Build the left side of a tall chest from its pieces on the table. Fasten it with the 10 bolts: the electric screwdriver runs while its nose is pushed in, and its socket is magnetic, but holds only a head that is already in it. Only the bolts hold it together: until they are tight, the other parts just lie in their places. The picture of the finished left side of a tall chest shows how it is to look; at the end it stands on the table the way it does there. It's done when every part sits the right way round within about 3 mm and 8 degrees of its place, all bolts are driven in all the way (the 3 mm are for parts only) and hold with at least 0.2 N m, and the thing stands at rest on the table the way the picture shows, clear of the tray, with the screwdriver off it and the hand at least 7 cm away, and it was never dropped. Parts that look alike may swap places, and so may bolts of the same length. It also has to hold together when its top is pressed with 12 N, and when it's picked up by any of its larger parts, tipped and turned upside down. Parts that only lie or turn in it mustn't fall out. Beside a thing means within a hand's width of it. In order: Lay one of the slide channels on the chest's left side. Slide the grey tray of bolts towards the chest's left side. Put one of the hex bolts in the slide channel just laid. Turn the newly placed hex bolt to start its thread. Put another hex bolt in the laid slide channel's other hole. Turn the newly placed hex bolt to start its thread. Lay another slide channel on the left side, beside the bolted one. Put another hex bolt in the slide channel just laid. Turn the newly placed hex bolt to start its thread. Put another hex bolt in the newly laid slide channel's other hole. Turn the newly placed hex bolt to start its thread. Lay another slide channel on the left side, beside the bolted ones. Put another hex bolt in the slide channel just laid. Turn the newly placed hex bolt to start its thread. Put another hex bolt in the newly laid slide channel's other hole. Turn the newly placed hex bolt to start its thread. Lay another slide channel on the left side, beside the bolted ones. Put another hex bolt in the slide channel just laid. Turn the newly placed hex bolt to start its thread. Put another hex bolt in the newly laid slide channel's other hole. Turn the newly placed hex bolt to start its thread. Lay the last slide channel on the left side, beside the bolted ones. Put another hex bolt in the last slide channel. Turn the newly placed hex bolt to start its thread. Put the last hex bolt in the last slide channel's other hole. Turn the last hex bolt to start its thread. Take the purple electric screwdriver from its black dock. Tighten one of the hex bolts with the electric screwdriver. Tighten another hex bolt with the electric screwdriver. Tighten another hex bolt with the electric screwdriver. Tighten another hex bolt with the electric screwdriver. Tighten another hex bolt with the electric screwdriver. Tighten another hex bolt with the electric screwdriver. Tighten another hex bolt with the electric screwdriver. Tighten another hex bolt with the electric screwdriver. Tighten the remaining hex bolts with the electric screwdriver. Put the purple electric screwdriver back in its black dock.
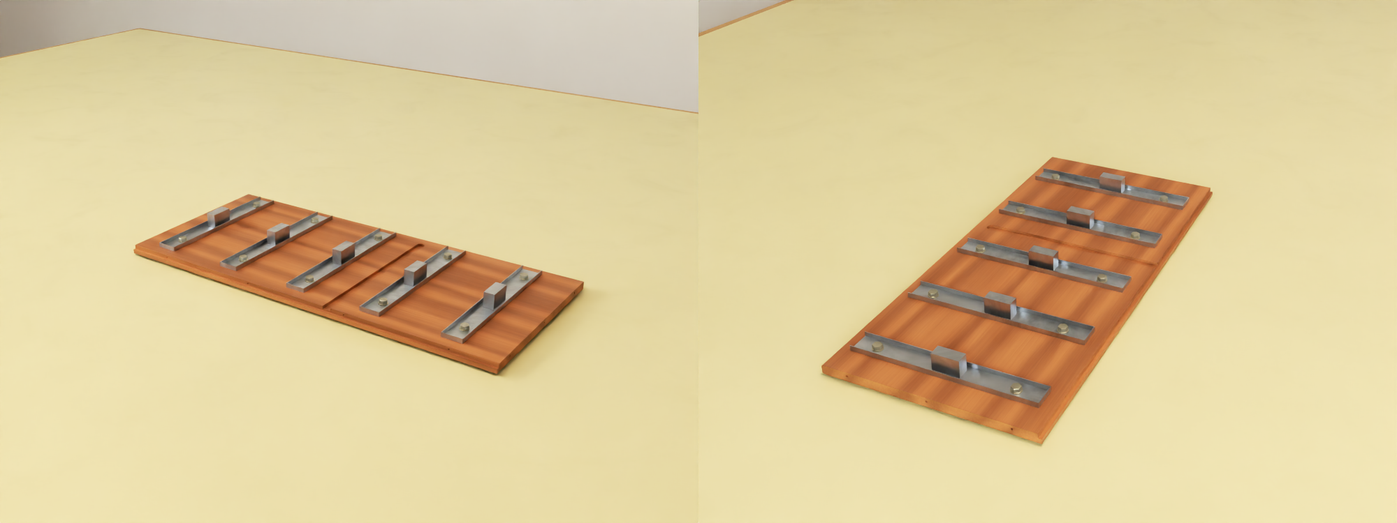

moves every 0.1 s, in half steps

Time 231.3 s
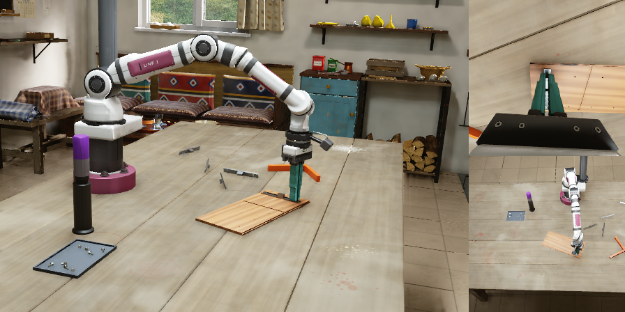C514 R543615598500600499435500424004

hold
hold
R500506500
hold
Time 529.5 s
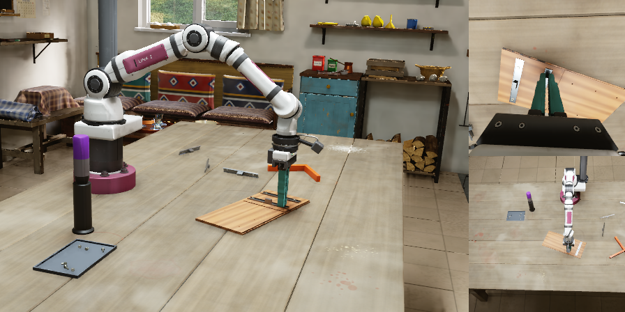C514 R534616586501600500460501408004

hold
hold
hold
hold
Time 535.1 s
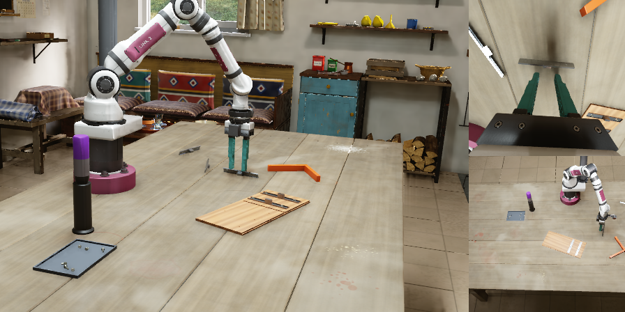C514 R505613656501600499589499454031

R500500500
hold
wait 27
R500502500
R498506501
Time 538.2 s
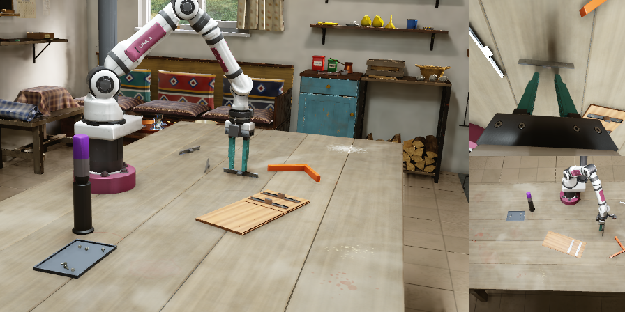C514 R505613656501600500589499454031

R496506500
R496506500
R498508501
R499512503
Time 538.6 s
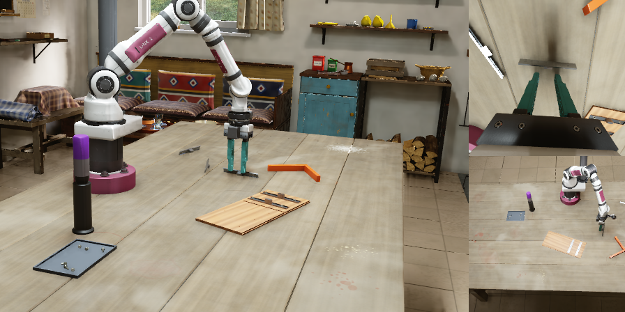C514 R505615656501600500589499454031

R502512504
R503508505
R505504509
R506502512
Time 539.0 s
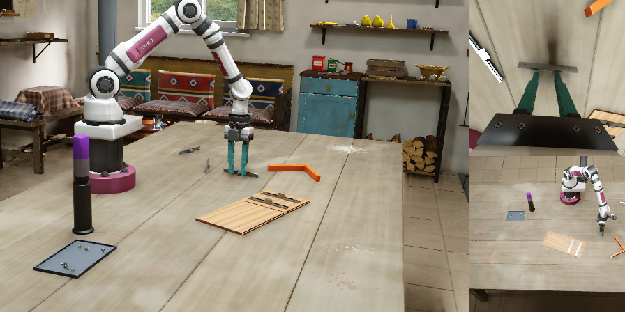C514 R505617658501600500589499454031

R508500512
R506500512
R506500512
R506500512
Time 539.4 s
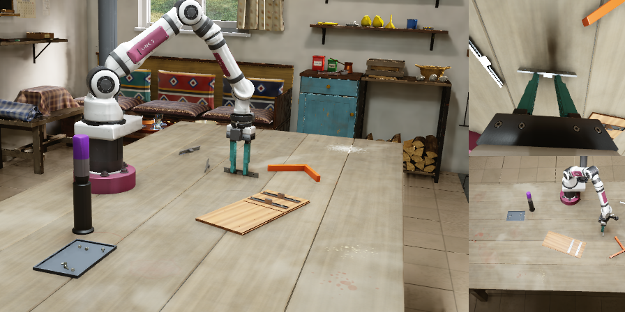C514 R507617660501600500589499454031

R505500511
R506500512
R506500512
R506500512
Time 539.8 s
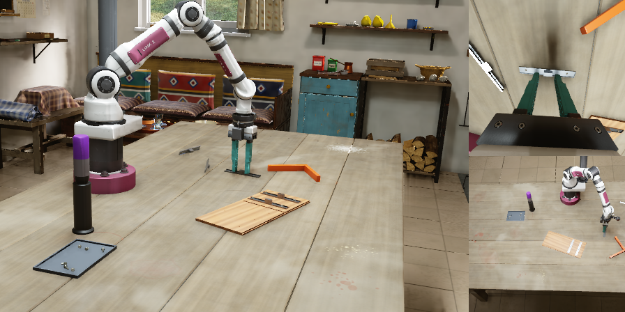C514 R508617663501600500589499454031

R505500509
hold
hold
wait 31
R500500500500500500495
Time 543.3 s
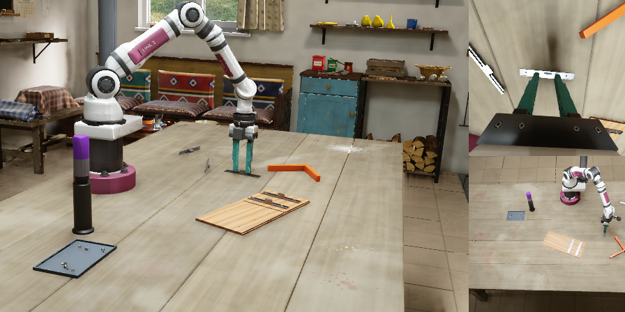C514 R509617664501600500589499454031

R501502502
R504504503
R504504503
R503502501
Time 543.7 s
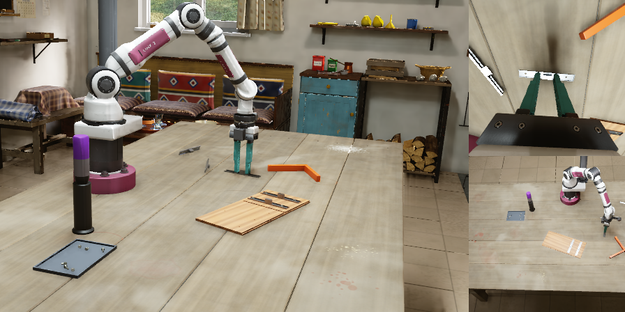C514 R509617665501600500589500454026

R502502499
R502504499
R500506500
R500500500
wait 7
R500498500500500500473
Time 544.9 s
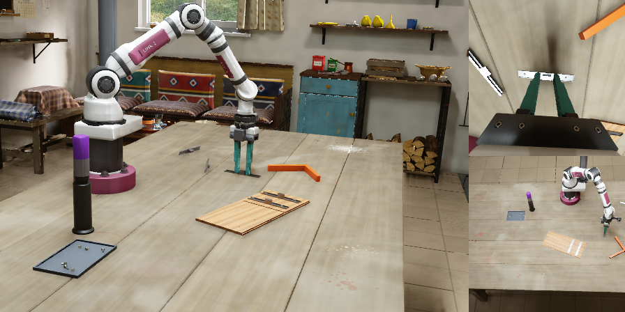C514 R509618664501600500589499454026

hold
hold
hold
hold
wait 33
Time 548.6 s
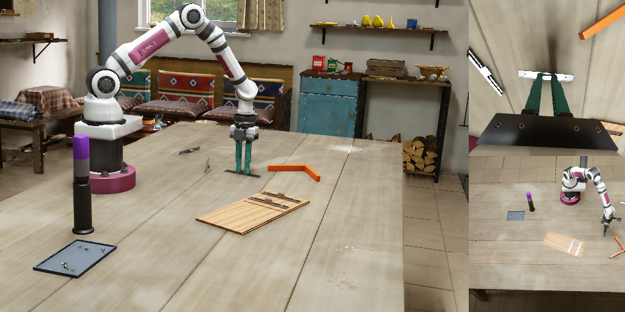C514 R509618664501600500589499454017

R502490499
R500468496
R499454480
R502456450498502501500
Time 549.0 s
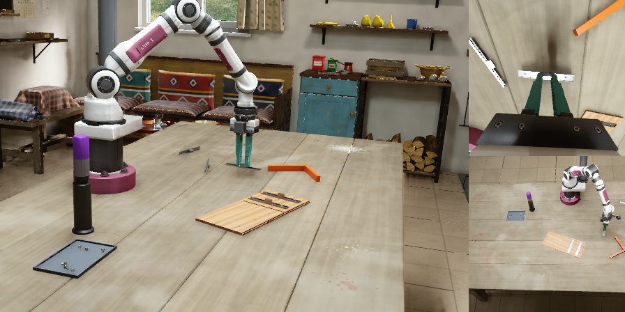C514 R510610661501600500589499454017

R504462424498504501500
R503468409498506501500
R506474401498506501500
R508480400498506501500
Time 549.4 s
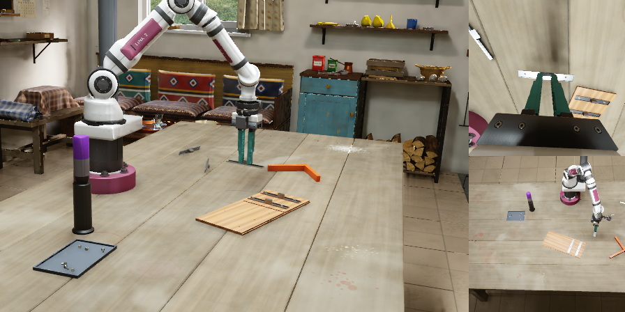C514 R511604641501600501587499450017

R507486398498506501500
R504492397496506502500
R504496397496506502500
R506498396497506499500
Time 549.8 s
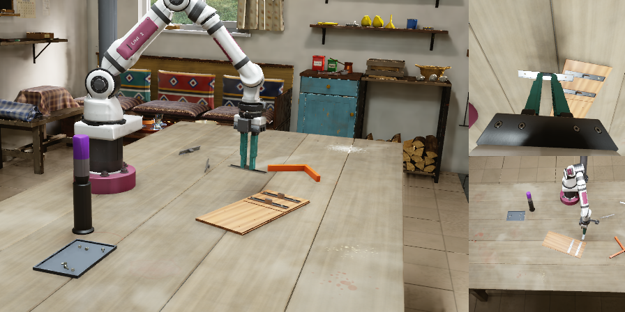C514 R512602619501600501585500447017

R508502395497506499500
R508506397498506501500
R507508398498506501500
R507512398496506500500
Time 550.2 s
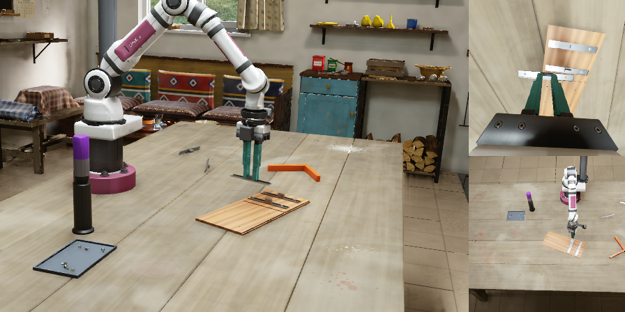C514 R513603597500600501582500443017

R504514402496506500500
R504516411
R504522428498504501500
R502532452
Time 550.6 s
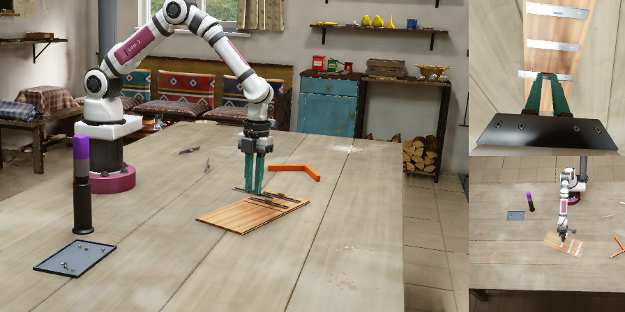C514 R514607579500600500580500440017

R502532472
R501518488
R501504497499500498500
hold
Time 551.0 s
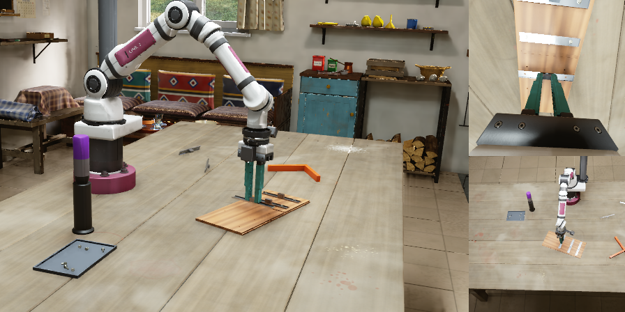C514 R514610577501600499580499440017

hold
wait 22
R501504502
R504512507
R506518508
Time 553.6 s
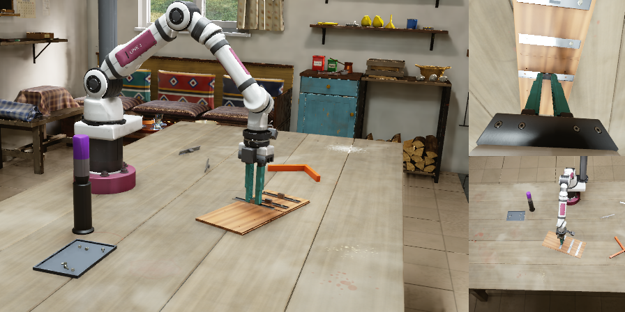C514 R515612578500600499580499440017

R506516508501502502500
R505514506
R502512504
R500510500
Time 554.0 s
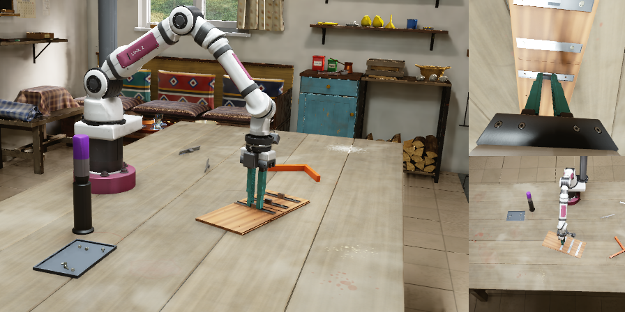C514 R516615579500600500580500439017

R500506500
R500504500
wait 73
R498504501500500500515
R498504501500500500510
hold
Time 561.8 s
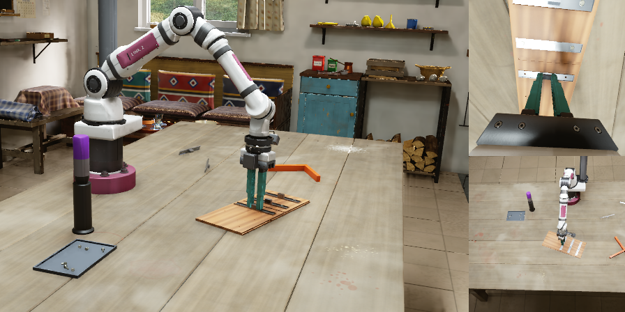C514 R516616579500600500580500439019

hold
R499498498
R493482495500504500500
R482464487500510500500
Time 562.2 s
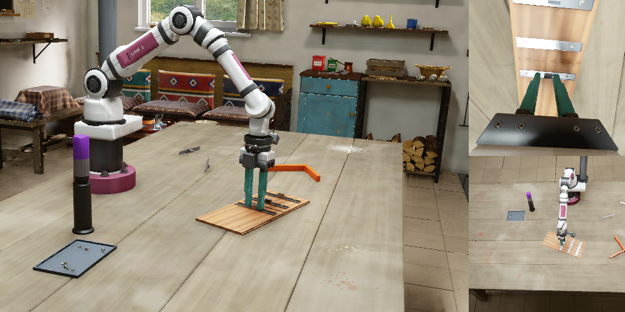C514 R515614579500600500579500438027

R461462468501522502500
R442470451502536504500
R428476442502546504500
R424482438500554504496
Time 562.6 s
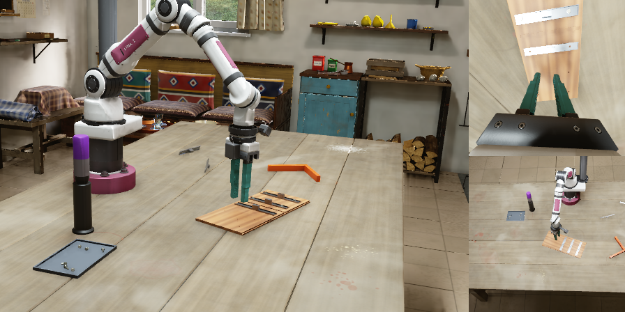C514 R503607569499600501561501421027

R423488436500562504500
R421492437501566506500
R421496437501570506500
R419498438501574506500
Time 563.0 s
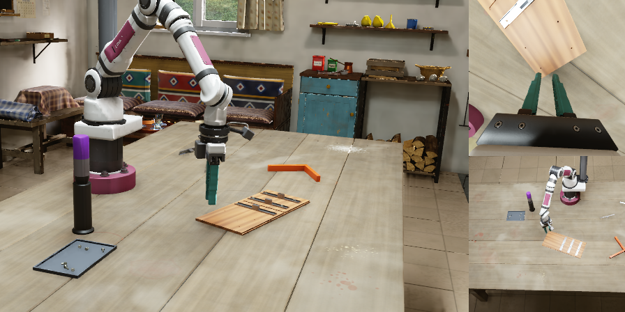C514 R486605556498600504516504401023

R418498436501576506500
R418498436501578506500
R420500435502580508500
R422500434500578509500
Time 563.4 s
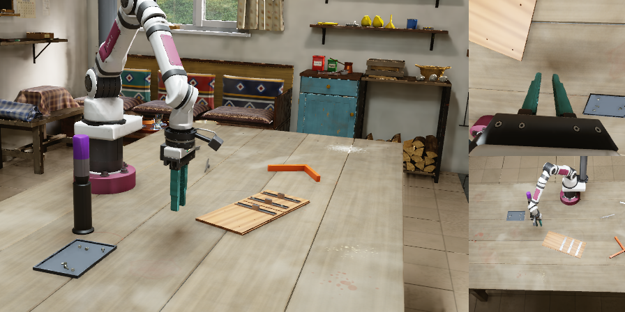C514 R469605542498600507459506409023

R420500435500576509500
R420502435502574508500
R421508432502572508500
R421512432499568507500
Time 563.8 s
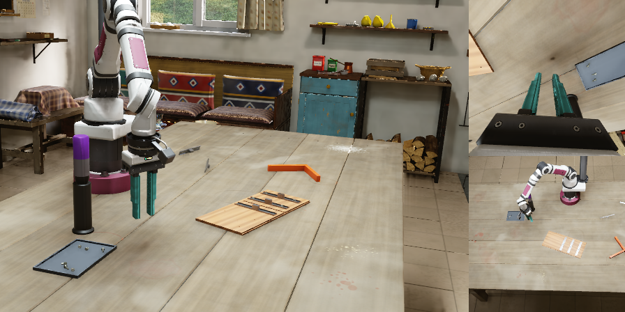C514 R452605528498599511416505445023

R420514435499564507500
R421516437501558506500
R425518441501550506500
R436522449501540506500
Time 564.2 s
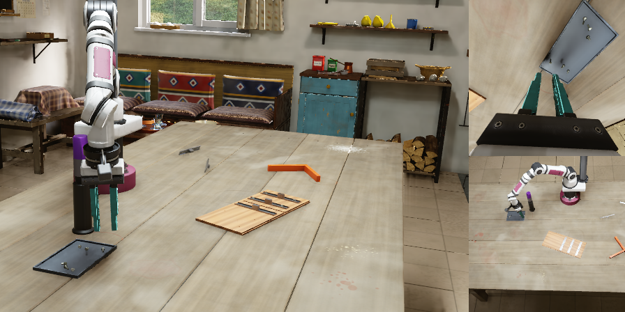C514 R435608515500599514401502486023

R454528463500530504500
R471530479499520503500
R486520489498510501500
R496508496
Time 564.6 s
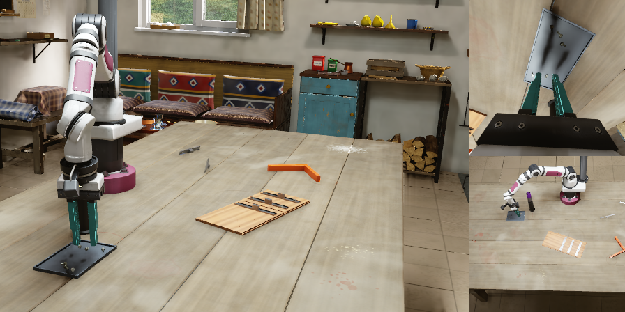C514 R428614509501599515400500502023

hold
hold
hold
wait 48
R500502500501500502487
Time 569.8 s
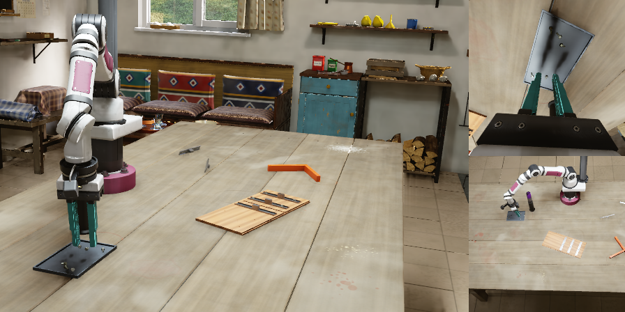C514 R428614509501599514400500502023

R501506502
R502508504500498500500
R502508504
R502508504
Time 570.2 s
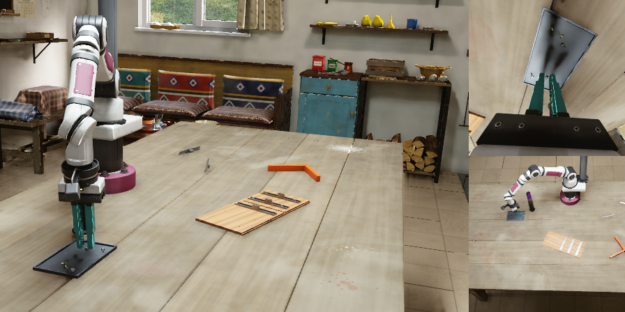C514 R428615510500599514400500502009

R502508504
R501508502
R500508500
R500506500
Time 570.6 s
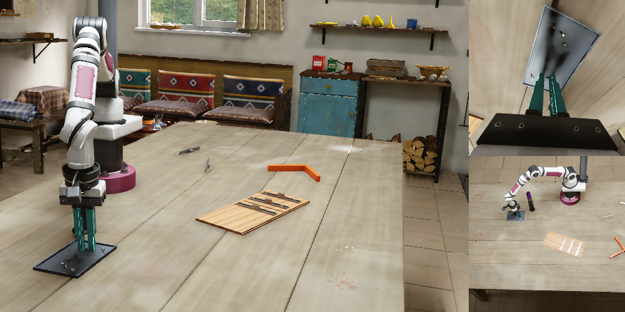C514 R429617510500599514400500501009

R500504500
R500504500
R500500500
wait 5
R500500500500500500490
hold
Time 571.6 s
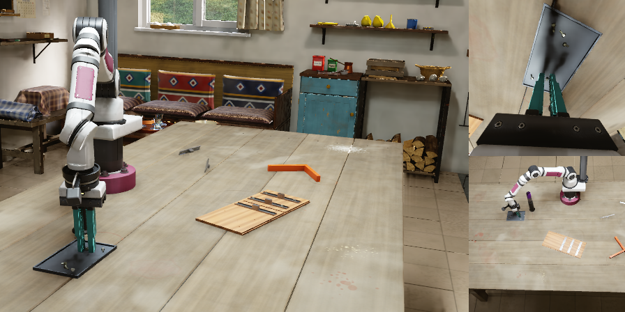C514 R429618510500599514400500502009

hold
hold
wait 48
R500496500499496498500
R498486501498490492500
